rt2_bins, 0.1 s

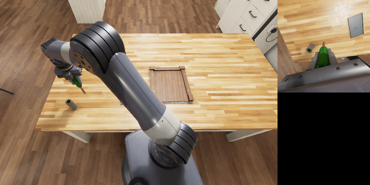R 485 382 1003, 0 0 -100, -6 -100 0, 30. Base. Camera 8 140 1580, 50 -11 -86, -22 -98 0

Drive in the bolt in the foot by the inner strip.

0 130 110 127 128 128 128 255 128 128 128
